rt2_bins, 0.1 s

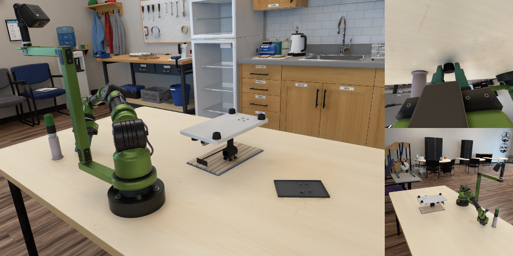R 102 491 784, -53 -31 -79, 50 -87 0, 29. Camera -481 -666 1258, 71 63 -32, 65 -76 -6

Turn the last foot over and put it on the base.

0 127 128 130 135 115 128 252
